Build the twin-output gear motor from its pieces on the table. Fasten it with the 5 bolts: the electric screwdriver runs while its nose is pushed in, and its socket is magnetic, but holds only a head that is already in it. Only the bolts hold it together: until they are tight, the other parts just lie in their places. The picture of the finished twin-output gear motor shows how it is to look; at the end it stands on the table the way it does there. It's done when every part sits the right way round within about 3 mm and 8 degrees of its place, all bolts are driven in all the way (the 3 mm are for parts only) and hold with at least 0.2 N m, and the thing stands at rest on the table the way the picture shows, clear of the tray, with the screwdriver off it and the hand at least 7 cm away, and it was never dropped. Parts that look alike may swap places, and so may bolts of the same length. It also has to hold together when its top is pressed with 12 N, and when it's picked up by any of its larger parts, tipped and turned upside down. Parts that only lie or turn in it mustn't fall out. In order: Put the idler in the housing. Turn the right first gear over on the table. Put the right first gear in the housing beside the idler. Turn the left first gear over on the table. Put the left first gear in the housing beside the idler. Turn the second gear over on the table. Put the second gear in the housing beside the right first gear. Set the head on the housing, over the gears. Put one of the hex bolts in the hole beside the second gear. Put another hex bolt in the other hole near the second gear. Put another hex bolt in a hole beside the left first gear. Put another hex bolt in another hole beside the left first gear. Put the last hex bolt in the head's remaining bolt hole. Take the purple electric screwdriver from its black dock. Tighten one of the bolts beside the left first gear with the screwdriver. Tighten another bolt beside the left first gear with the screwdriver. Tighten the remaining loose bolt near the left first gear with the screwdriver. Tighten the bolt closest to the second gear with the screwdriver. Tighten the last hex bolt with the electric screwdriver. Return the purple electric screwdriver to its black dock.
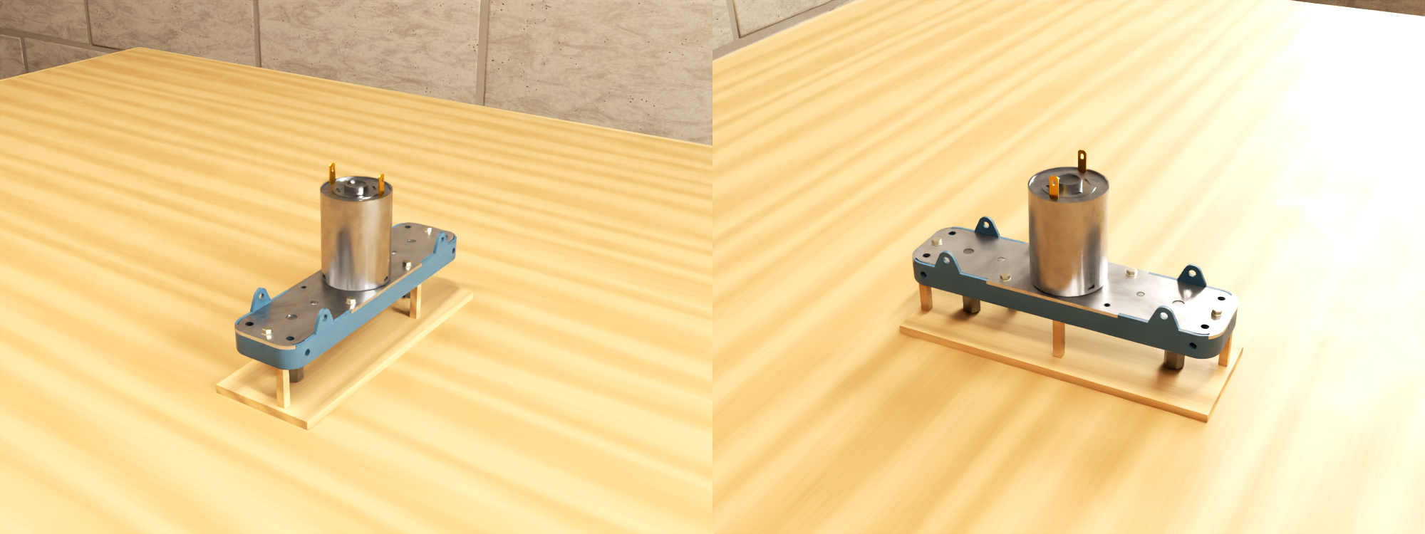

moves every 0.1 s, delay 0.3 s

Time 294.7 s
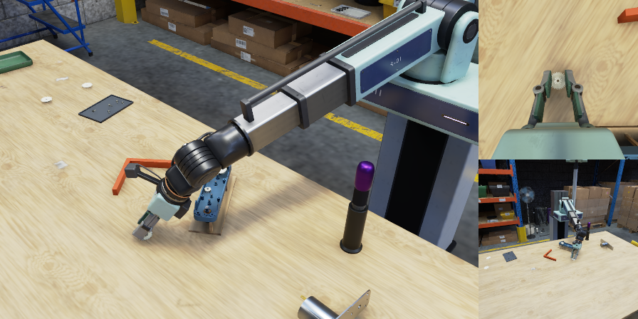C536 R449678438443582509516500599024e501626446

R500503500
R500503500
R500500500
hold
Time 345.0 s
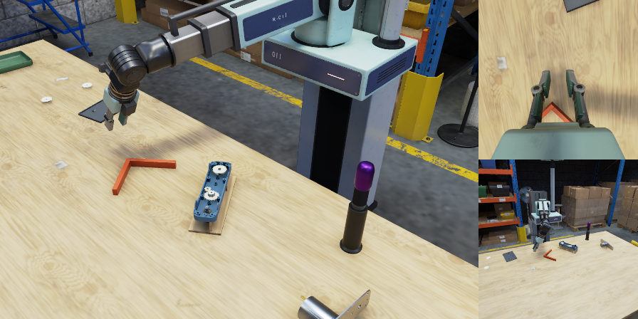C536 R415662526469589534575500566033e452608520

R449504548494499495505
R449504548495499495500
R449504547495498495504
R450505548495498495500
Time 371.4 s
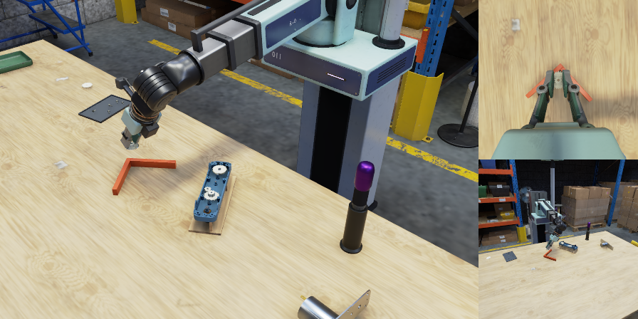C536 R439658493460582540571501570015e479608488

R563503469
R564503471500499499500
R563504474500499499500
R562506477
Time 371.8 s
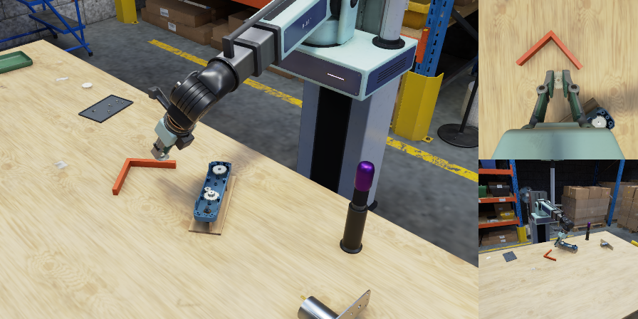C536 R457659483458582540570501572015e492608482

R553509482500499499500
R542512486
R527512491
R514511495
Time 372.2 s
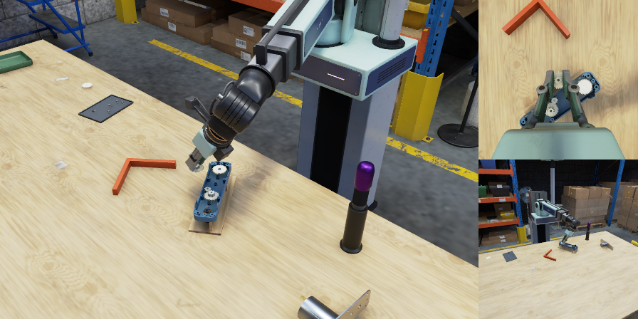C536 R479660474458582539569501572015e510609475

R506508498
R502505499
hold
hold
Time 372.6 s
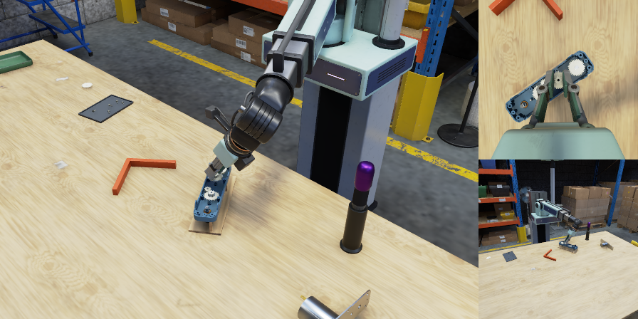C536 R487664471458582539569500573015e519612472

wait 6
R499502499
R498504498
hold
hold
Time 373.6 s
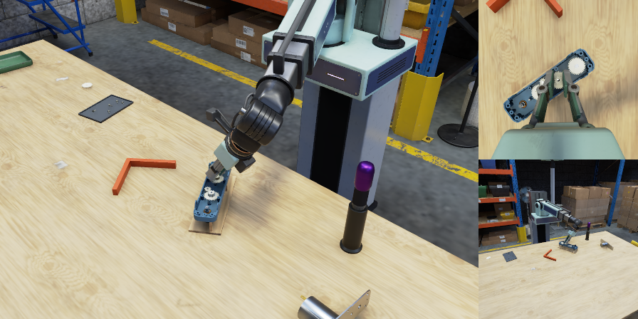C536 R488665470459582539569500573015e520613471

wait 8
R500501500501499500500
R500501500501499499500
R500502500
hold
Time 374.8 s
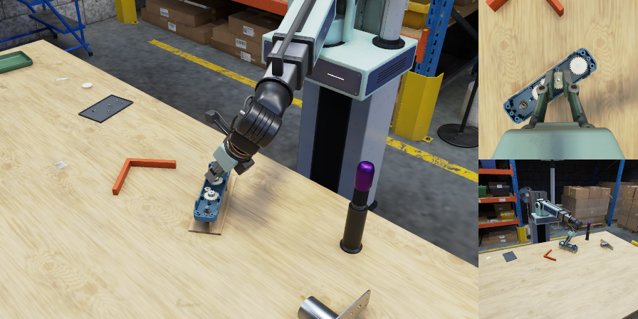C536 R487666470459582539569500573015e519614471

R500502500
R500502501499500500500
hold
R500501501
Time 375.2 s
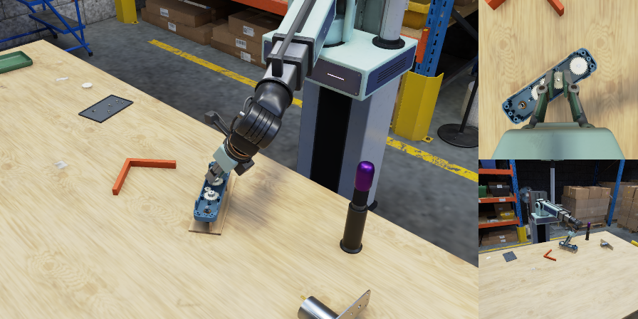C536 R487666470459582539568499573015e519615471

R500501500
hold
hold
hold
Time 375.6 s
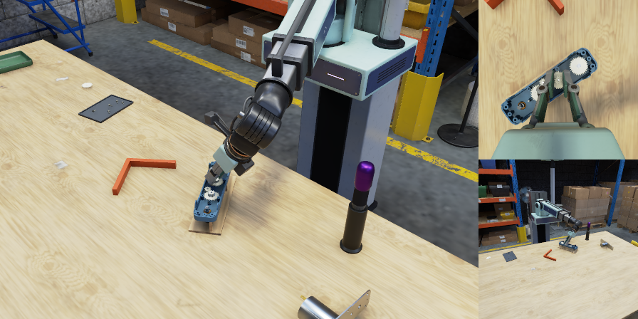C536 R487667470459583539568499573015e519615471

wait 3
R500501500499501500500
R500501500498501501500
R500502500498501501500
R500502500
R500503500
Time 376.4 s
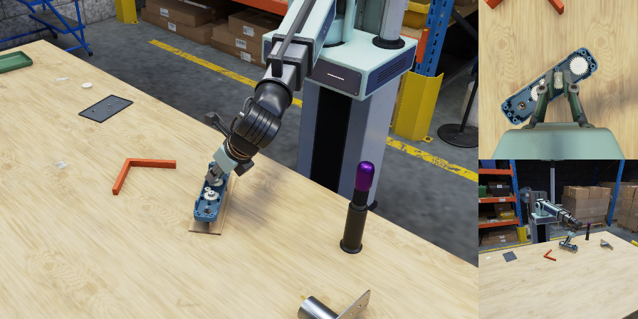C536 R487667470459583539568500573015e519615471

hold
R500502499
R500502500
R500503500
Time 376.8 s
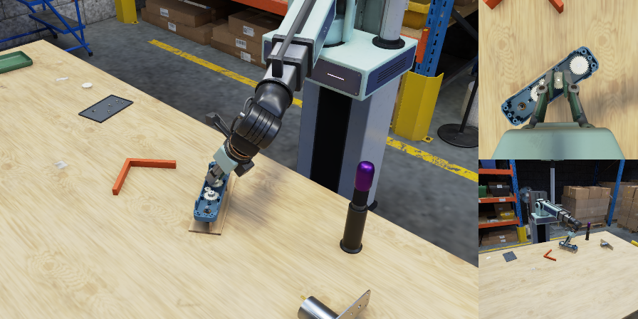C536 R487668470459583538569501573015e519615472

hold
hold
hold
hold
hold
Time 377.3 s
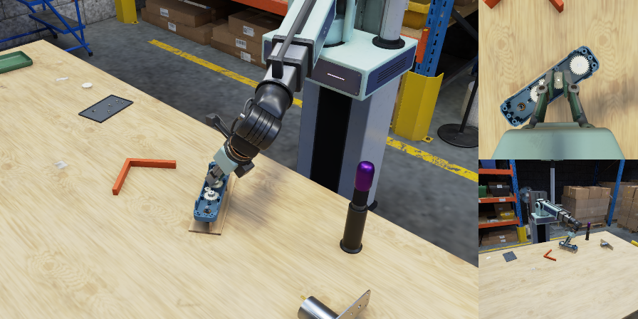C536 R487669470458583538569501573015e519616472

R499503500
hold
R500503500499500500514
R500503499499500500505
hold
R500502500
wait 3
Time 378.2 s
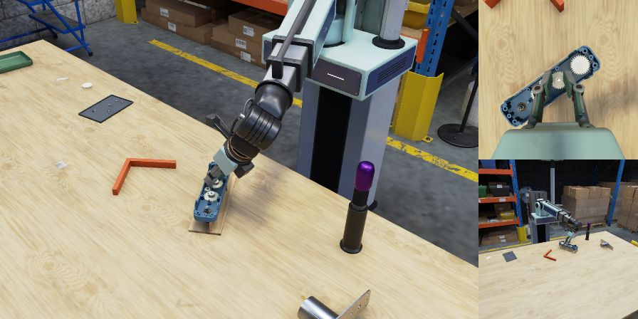C536 R487669470458583537569502573019e519616472

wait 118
R500501501
R500498500
R500494501
R499487503
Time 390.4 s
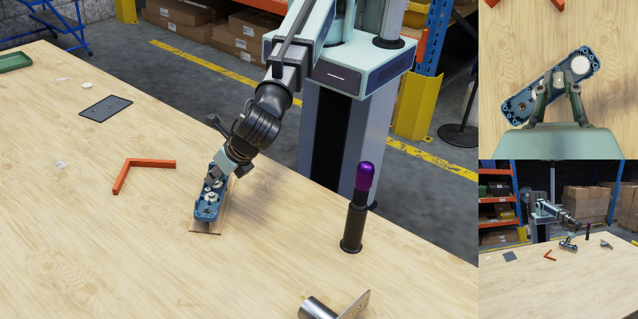C536 R487669470458583537569502573020e519616472

R496481507500500499505
R488478516499500499500
R480479526498500498504
R471482538498500497500
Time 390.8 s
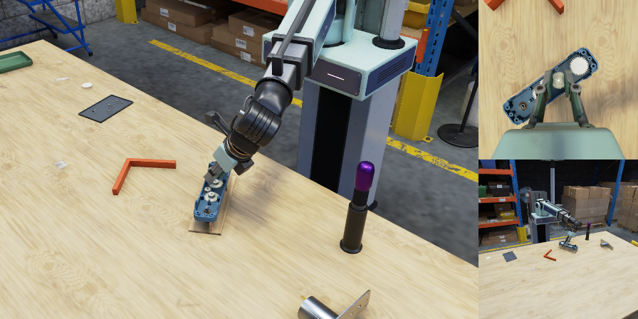C536 R487666471458583537569502573020e519615472

R465485545497500497500
R461487550497500497500
R459487552497500497505
R457488553497500496500
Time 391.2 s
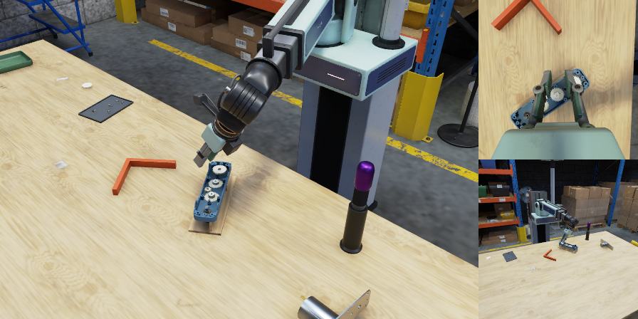C536 R480659480461585535569501573024e514608480

R457489553497500496507
R457490553497500496500
R457491553497500497504
R457493553497500497500
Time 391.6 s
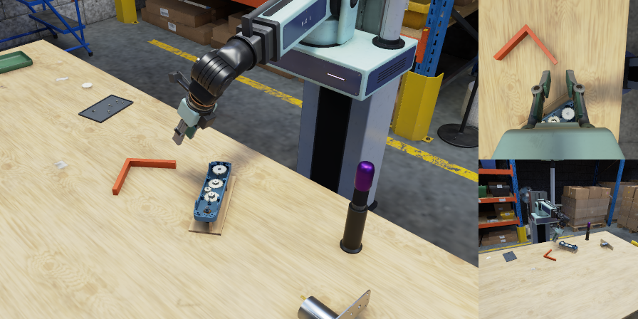C536 R466655498465588532569501572032e502603497

R457496554497500497500
R458499553497500497500
R458502553497500497504
R459503552497500497500
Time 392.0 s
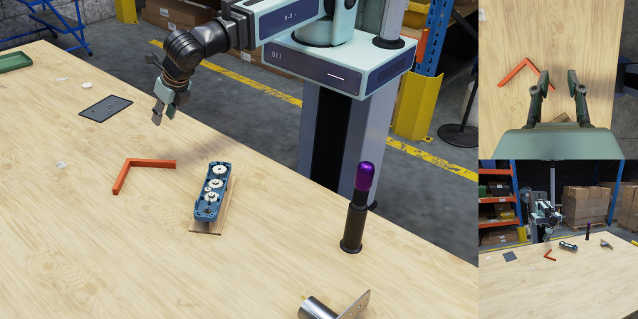C536 R451652516469591528569501572034e489599514

R459504553497500497503
R459503553497500496500
R458502554497500496503
R458502554497500496500
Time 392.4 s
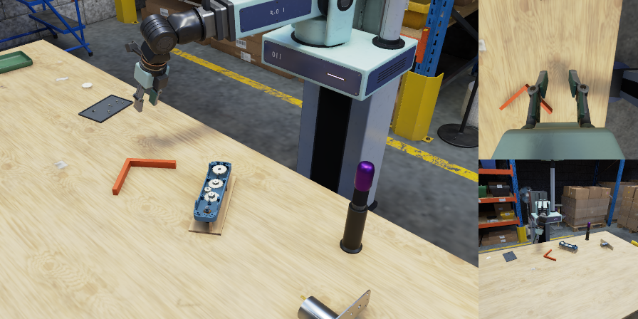C536 R437653534473593524569501572042e476598530

R458503553497500497503
R458504553497500497500
R458504552497500497500
R457505553497500496500
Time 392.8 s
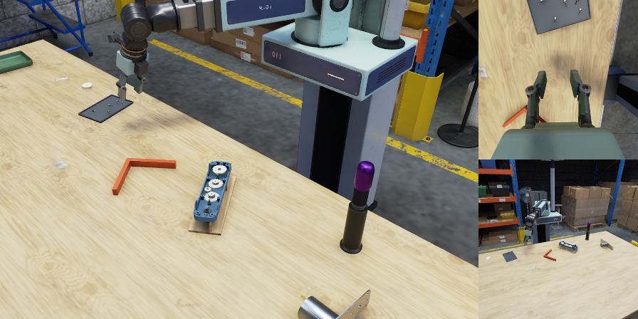C536 R423654553478595520569501572047e461598546

R457506554497501496500
R458508555497501496500
R459510554497500496500
R461512552497500497500
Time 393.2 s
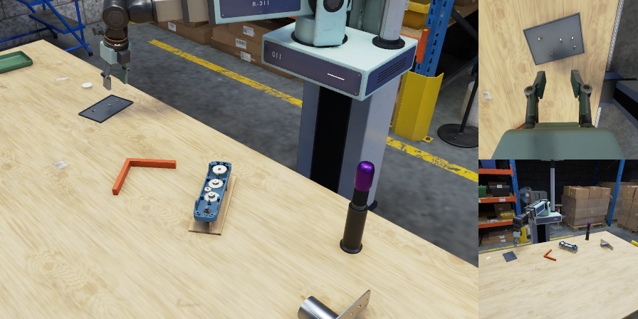C536 R407655573483597516569501572046e441598566

R461514550497500497500
R460515550497500497500
R459516551497500496500
R459517551497500496500
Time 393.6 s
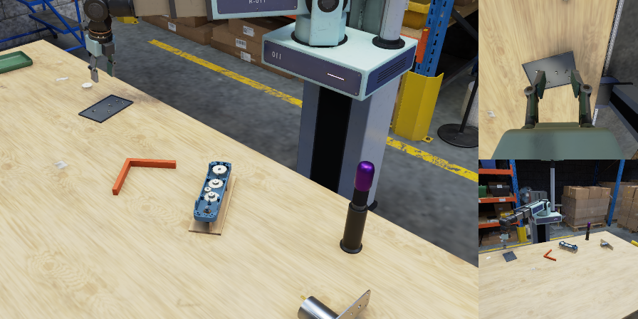C536 R395659589487598512569501572046e429600579

R461519549497500496500
R466519542498500497500
R473519534498500498500
R482516522
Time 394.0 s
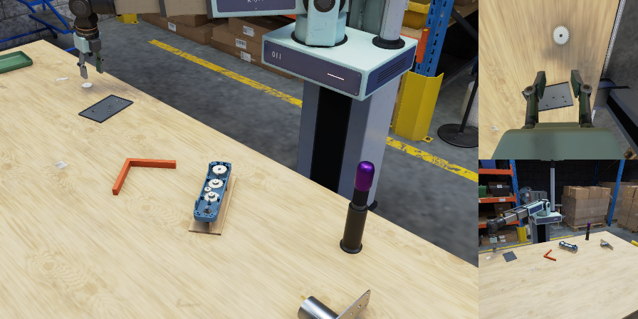C536 R380665609492599508569500572046e409606600

R490512512
R496508505
hold
hold
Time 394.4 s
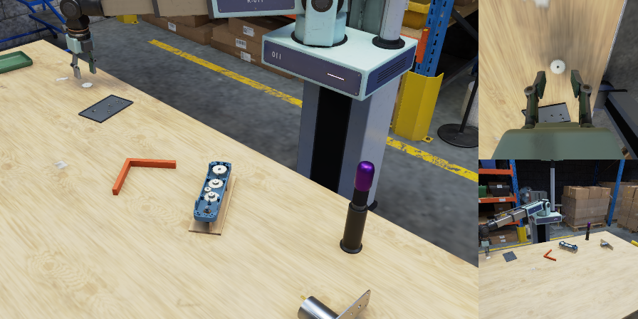C536 R372670618494600506569500572046e401610608

hold
hold
hold
hold
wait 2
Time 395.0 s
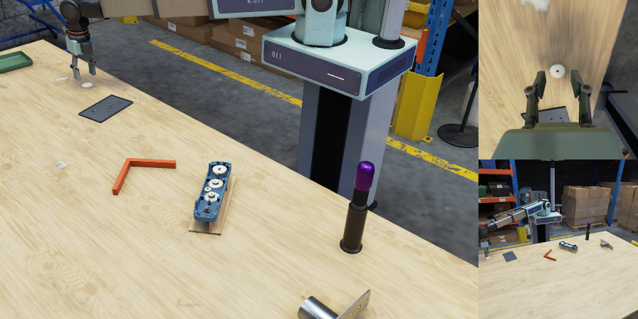C536 R372672618493600506569500572046e400612609

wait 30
R500500500502501501500
R500501499505501504500
R500502499509502508500
R501503499513502512500
R501504499515503514500
R501503499516503516500
R500503498517503516500
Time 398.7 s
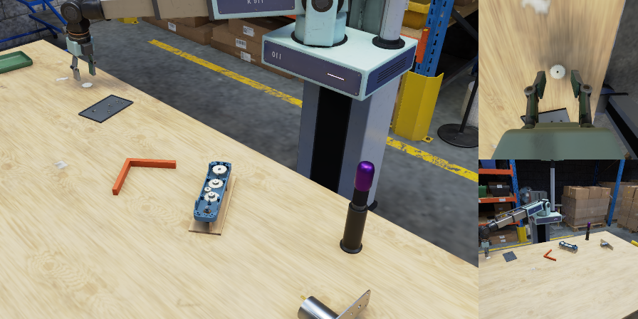C536 R372672618490599511570499571046e402613607

R501503498517503516500
R500503498517503516500
R500503498517503516500
R501503498517503516500
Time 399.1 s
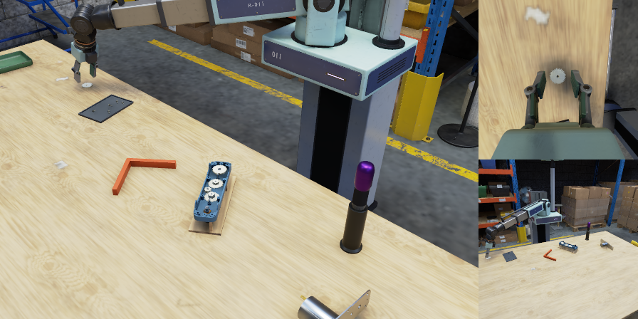C536 R372673618474592529573499568046e411617597

R501503498516503516500
R501504498516503515500
R501504498515503514500
R501506498512502511500
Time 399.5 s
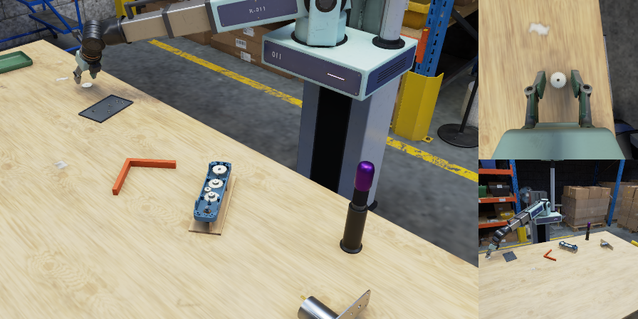C536 R372675617460578548576499565046e419624588

R500507498507501507500
R500506500504500504500
hold
hold
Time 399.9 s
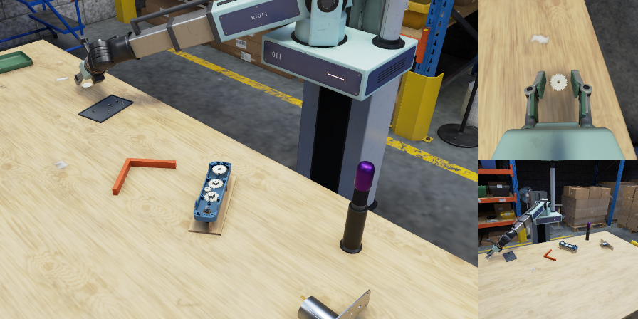C536 R373676616450560562578500562046e425635580

hold
hold
hold
hold
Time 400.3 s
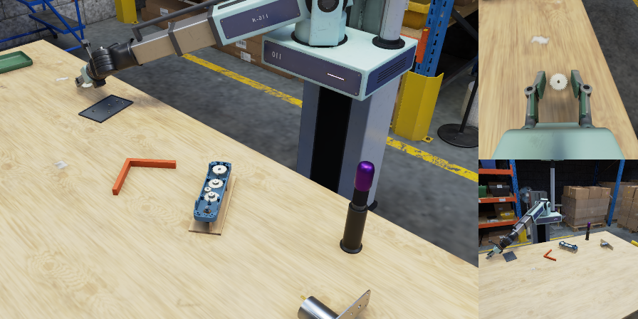C536 R373678617449557564578501563046e426637579

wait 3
R500501500
R501503499
R501504499
R501504499
R500503500
R500502500
hold
R500500500500500500486
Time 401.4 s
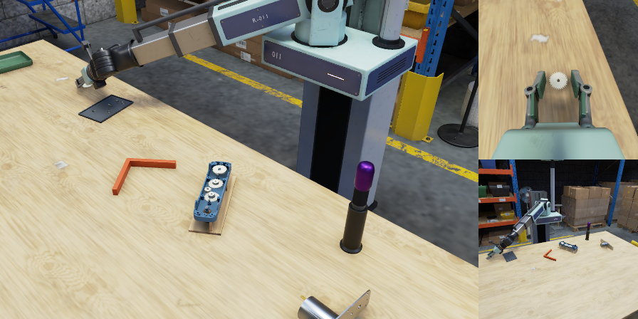C536 R373679616449557564578500563046e426638579

hold
R500500500
hold
hold
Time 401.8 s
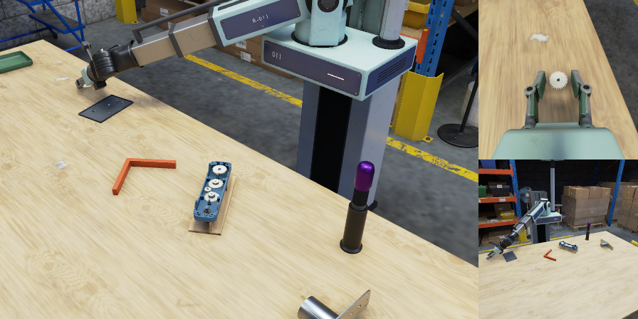C536 R373679616448557564578501563046e426638579

hold
R500500500500500500496
hold
hold
hold
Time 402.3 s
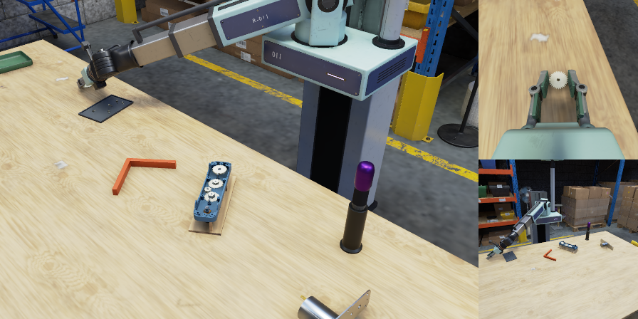C536 R373679616449557564578500563035e426638579

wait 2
R500499500495500496500
R499497501489500491500
R499495502485500488500
R498495502483500486500
R498495502482500485500
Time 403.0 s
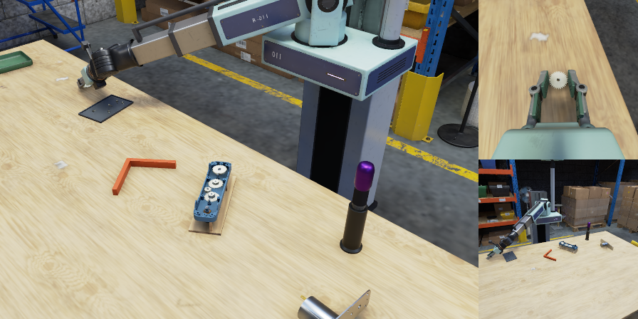C536 R373679616450560562578500562035e426638579

R498496502481499485500
R498497502481499485500
R498497502481500485500
R498498502481500485500
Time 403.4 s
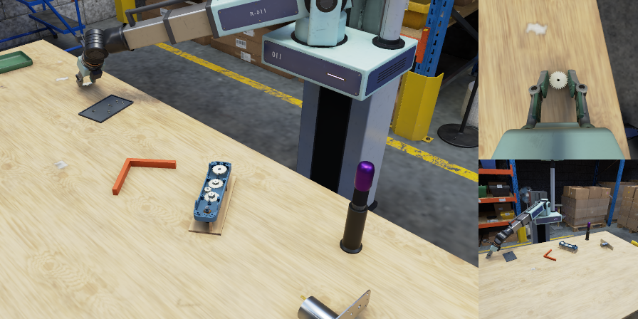C536 R372677617461578549578500562035e420628586

R498498502481500485500
R498499502481500485500
R498499502482500485500
R498499502482500485500
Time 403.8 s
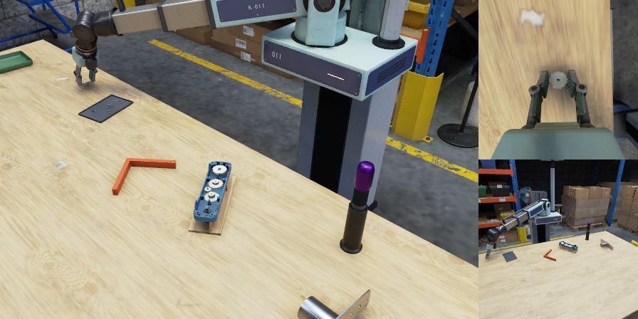C536 R372676618476593529578501562035e411620596

R498499502482500485500
R498500502481500485500
R498500502481500485500
R498500502481500485500
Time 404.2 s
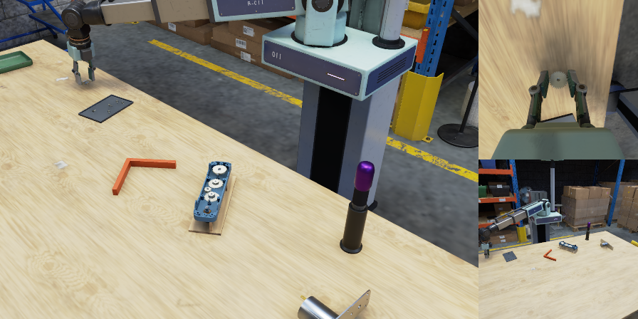C536 R371676618493599508578501562035e401616607

R498501502481500485500
R499502502482500485500
R499503502482500485500
R499503501486500488500
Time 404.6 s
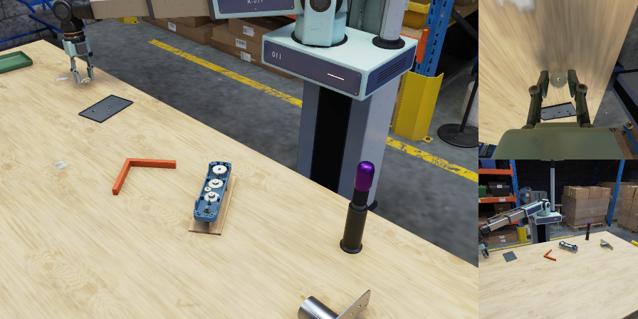C536 R371676619510599486578501562035e390616619

hold
hold
hold
hold
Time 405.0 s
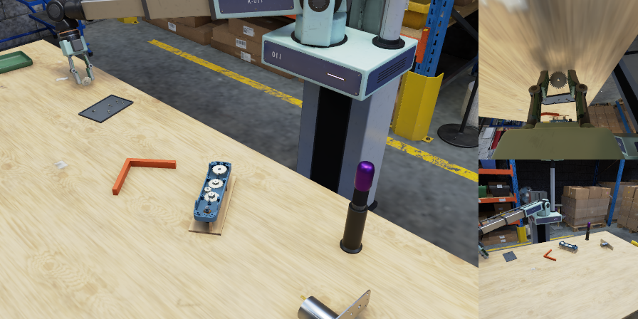C536 R370677620525591467578501562035e379621631

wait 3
R500501500
R500502500
R500503500
hold
R500500500
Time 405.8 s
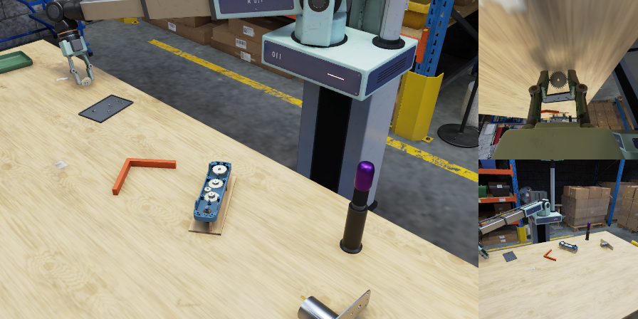C536 R370677620526591467578500562035e379622631

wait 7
R499501501
R498501502
R497501503
R497501504502500502500
R497501504505500504500
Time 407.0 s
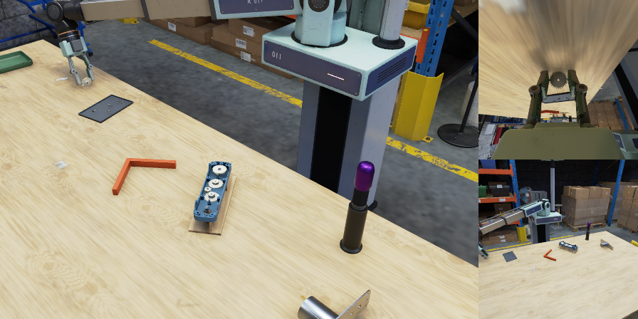C536 R370678620526591467578500562035e379622631

R497501504509500507500
R497501504512500510500
R497502504515500512500
R497503504516500513500
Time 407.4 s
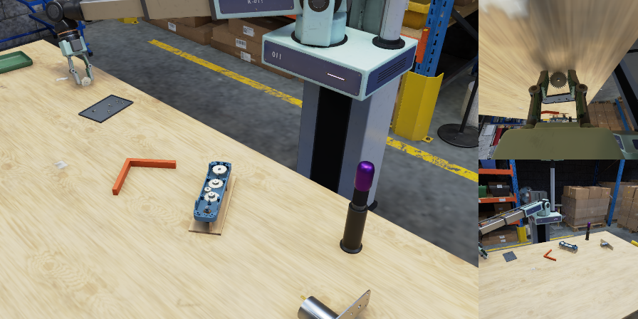C536 R370678621525591468578501562035e379622631

R497504503516500513500
R497505503515500512500
R498506502513500510500
R498506502510500508500
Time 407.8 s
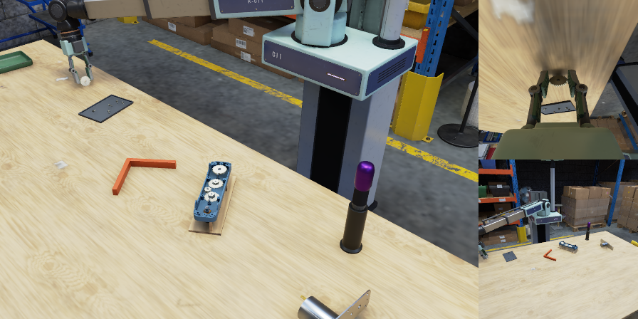C536 R369678622514597482578501562035e385619625

R499507501
R499506501
hold
hold
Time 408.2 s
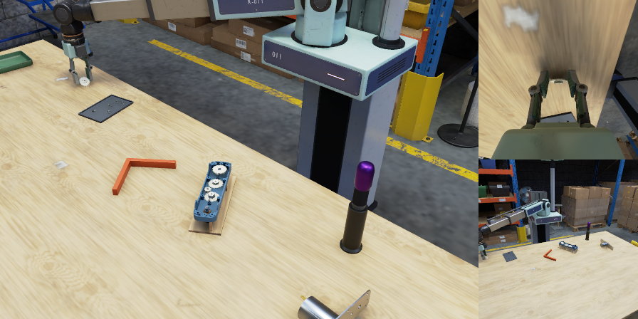C536 R368679623502600497578500562035e391618618

hold
R500502499
hold
hold
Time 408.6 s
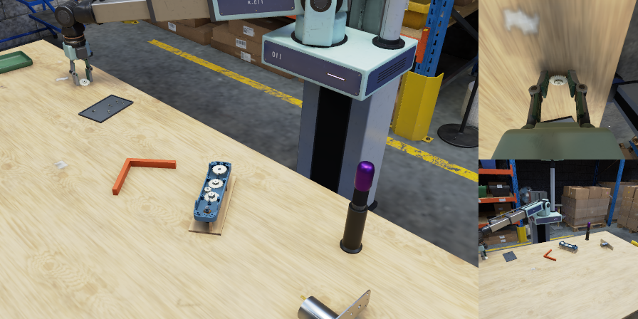C536 R368680623500600500578500562035e392619617

R500502499500500500514
R500501499500500500509
hold
hold
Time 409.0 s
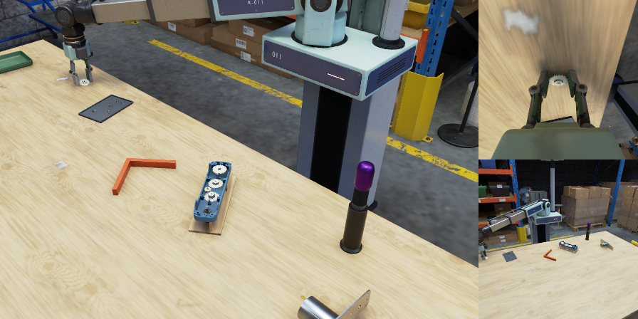C536 R368680623500600500578500562035e392619617

hold
hold
hold
hold
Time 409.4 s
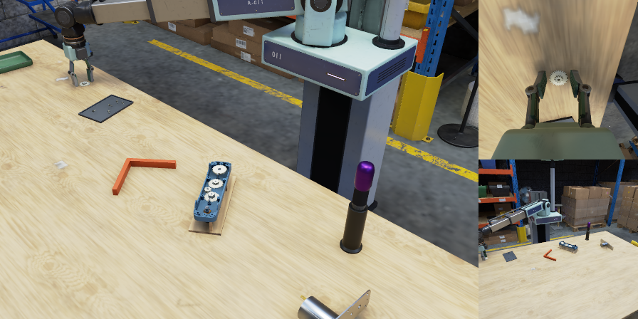C536 R368680623500600500578500562044e392619617

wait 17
R500499500500499500496
R501499500500496500500
R501497499500493500492
R502496499500488500500
R502495498500484501493
R502495498500482501500
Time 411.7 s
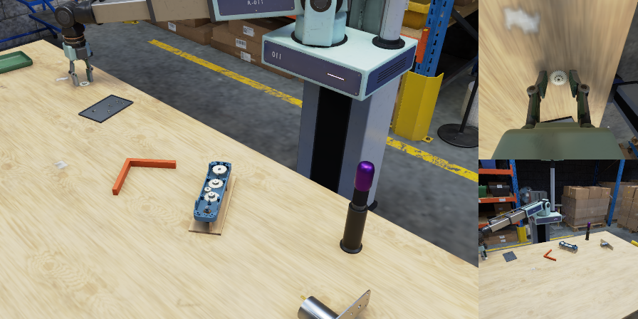C536 R368680623500600500577500563039e392619617

R502496498500482500500
R501498499500487500500
R500501499500491500500
hold
